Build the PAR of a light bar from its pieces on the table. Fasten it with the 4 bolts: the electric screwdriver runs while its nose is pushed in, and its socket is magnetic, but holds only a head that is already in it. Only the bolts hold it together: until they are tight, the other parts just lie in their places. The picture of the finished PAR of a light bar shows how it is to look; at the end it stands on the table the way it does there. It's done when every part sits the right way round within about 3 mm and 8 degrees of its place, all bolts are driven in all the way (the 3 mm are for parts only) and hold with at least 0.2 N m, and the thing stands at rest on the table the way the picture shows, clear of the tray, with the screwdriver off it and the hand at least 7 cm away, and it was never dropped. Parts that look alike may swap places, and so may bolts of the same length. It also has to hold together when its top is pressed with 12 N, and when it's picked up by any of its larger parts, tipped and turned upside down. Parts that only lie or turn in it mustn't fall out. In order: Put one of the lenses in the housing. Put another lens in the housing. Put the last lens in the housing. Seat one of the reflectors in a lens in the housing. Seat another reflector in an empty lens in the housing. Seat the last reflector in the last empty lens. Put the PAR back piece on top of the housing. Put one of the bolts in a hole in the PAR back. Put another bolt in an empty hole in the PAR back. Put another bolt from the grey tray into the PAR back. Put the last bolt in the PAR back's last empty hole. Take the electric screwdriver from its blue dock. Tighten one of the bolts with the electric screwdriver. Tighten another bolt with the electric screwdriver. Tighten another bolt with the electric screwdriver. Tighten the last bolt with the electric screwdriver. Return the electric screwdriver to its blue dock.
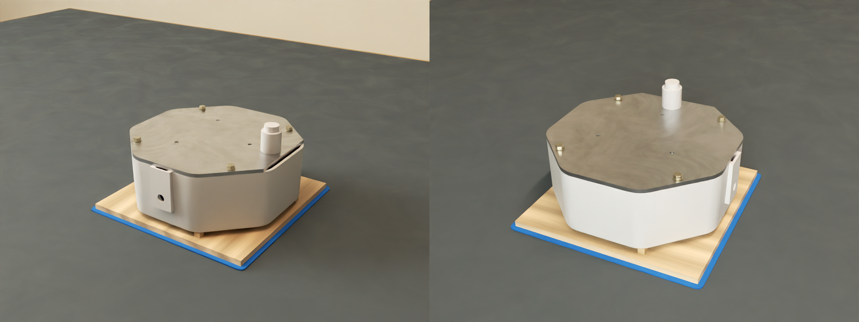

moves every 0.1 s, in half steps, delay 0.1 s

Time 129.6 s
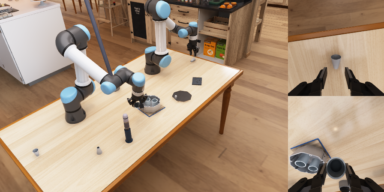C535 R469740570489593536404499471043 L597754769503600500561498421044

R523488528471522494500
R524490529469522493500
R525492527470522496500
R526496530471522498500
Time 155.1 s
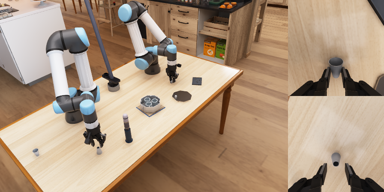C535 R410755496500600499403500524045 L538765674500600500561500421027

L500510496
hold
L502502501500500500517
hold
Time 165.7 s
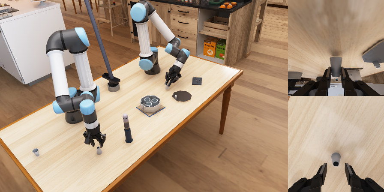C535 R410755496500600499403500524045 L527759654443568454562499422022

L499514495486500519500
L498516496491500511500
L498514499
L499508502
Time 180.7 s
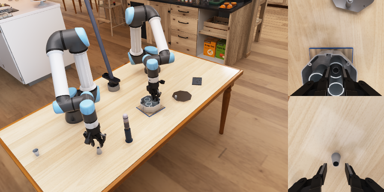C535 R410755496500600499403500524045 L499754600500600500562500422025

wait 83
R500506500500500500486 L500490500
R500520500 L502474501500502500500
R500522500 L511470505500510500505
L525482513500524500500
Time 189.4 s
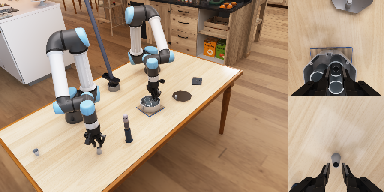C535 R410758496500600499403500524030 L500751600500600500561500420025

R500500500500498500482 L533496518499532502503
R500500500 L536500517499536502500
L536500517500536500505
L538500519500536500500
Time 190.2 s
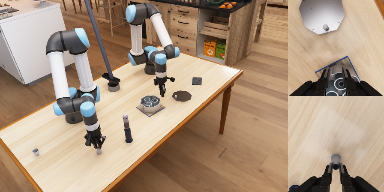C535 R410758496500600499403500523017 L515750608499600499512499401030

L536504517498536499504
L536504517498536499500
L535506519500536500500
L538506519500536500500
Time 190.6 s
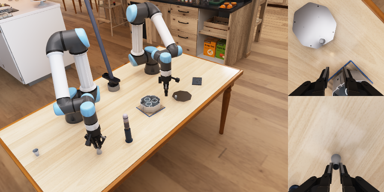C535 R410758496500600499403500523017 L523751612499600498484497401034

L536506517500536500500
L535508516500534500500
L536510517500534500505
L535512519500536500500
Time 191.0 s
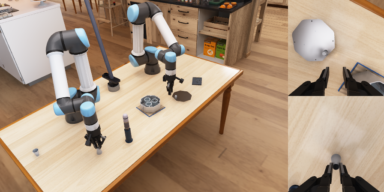C535 R410758496500600499403500523017 L531752616498600498458497409034

L535514516500536500500
L533518515500536500500
L525520513498532499505
L517518510498524499505
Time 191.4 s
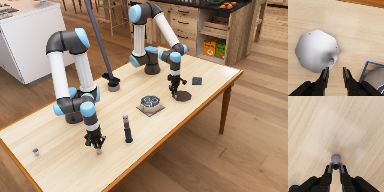C535 R410758496500600499403500523017 L538755619497600498437496422034

L510512506500516500495
hold
hold
L500500500
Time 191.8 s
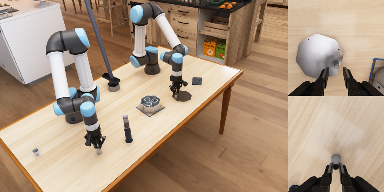C535 R410758496500600499403500523017 L541758621497600498428496431036

hold
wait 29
R500490500
R501472503
R508452510
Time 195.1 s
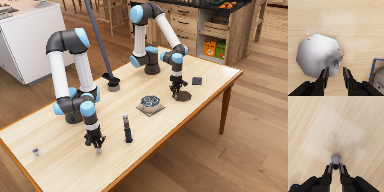C535 R410756496500600499403500523017 L541758621497600498428496431036

R519436523
R531428538
R542430549
R552440560
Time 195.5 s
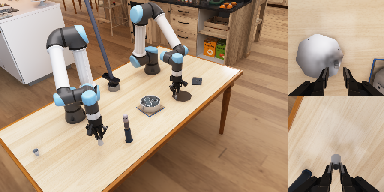C535 R415743502500600498403500523017 L541758621497600498428496431036

R559448569503498499500
R563458574
R564466572
R566474573
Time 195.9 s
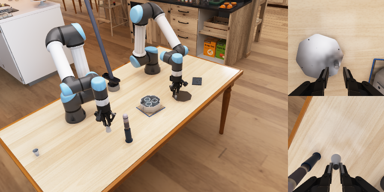C535 R430731519500600499403500522017 L541758621497600498428496431036

R565480575501498498500
R563484576
R565486577
R565490577
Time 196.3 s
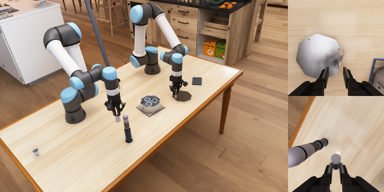C535 R444727536500600499402500522017 L541758621497600498428496431036

R565494577
R566498580503498499500
R565500582
R568504581
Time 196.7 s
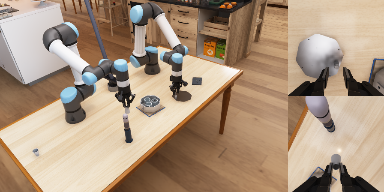C535 R458726554499600499402500521017 L541758621497600498428496431036

R568508581
R568514581501498498500
R567518578
R565526577
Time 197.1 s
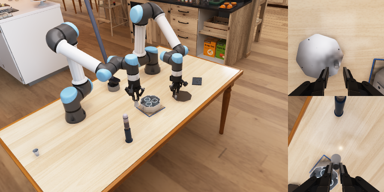C535 R470728569499600499402500520017 L541758621497600498428496431036

R562532575
R556540569
R552548560501498498500
R542548549
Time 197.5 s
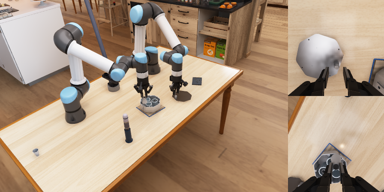C535 R483735585499600499402500520017 L541758621497600498428496431036

R526540535
R515524518
R506512509
R502504501501500498500
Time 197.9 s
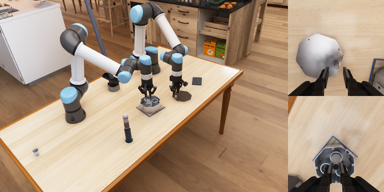C535 R488742591500600499402500519017 L541758621497600498428496431036

hold
hold
hold
R500500500
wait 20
R498500499
R497502498499500502500
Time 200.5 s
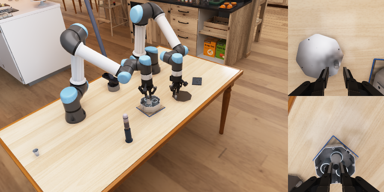C535 R488742591501600500402501519017 L541758621497600498428496431036

R498506499
R500510500
R500512500
R500516500
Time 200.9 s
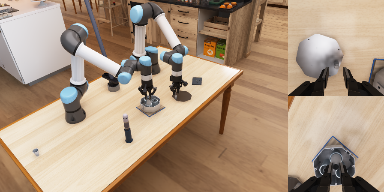C535 R488744591500600499402500519017 L541758621497600498428496431036

R500522500
R500528500
R500528500
R500524500
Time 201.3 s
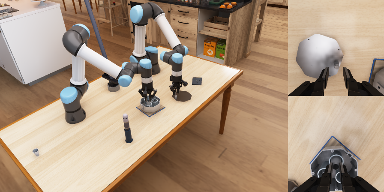C535 R488750591500600499402500519017 L541758621497600498428496431036

R500518500
R500516500
R500512500
R500506500500500500514
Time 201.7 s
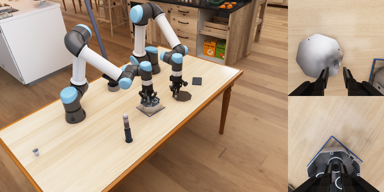C535 R488754591500600499402500519017 L541758621497600498428496431036

R500502500500500500508
hold
hold
hold
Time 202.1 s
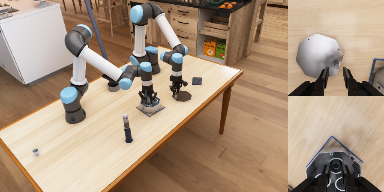C535 R488754591500600499402500519025 L541758621497600498428496431036

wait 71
R498492499
R497476498
R483470490503496499505
R453480474507492500500
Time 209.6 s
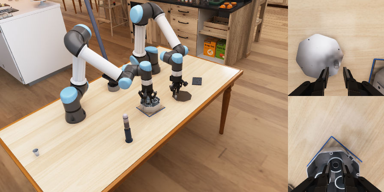C535 R487750590500600499402500519025 L541758621497600498428496431036

R427492462510488499503
R418498454511486497500
R415500451513484498500
R412500448512484500500
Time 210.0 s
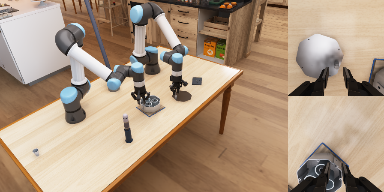C535 R474749583501600506401501511028 L541758621497600498428496431036

R410502447511486502503
R411502446511486502500
R410502447512484503500
R410502447512484503500
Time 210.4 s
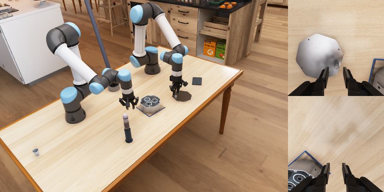C535 R452749570501599516400501498031 L541758621497600498428496431036

R412502448512484503503
R411500450510484504500
R409500449510484504500
R410502447511484505500
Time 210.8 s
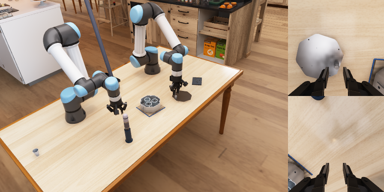C535 R435749560498597524401501487034 L541758621497600498428496431036

R409502446512484507503
R410500447510484506500
R410500447510484506500
R411502450512484507500
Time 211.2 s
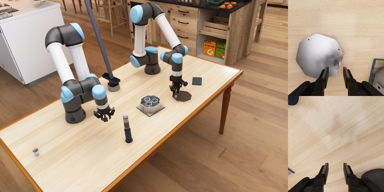C535 R413750547493594533403501475037 L541758621497600498428496431036

R409502449512484507503
R409502446510484506500
R410502445509484508500
R410502447511484509500
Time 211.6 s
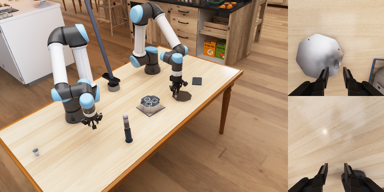C535 R393750535486591539407501464040 L541758621497600498428496431036

R411502450511484509503
R409502449511484509500
R409502446509482508500
R411502446509482508500
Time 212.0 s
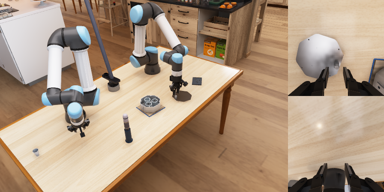C535 R373751524477587545411501454043 L541758621497600498428496431036

R413504447511484509500
R410506447510484511500
R410508447508484510500
R410506445508482510500
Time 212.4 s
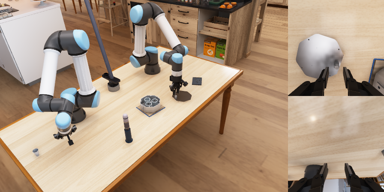C535 R354752513468582548417500444043 L541758621497600498428496431036

R408506444510482511500
R409506446510484511500
R410510447508484510500
R417514452506484509500
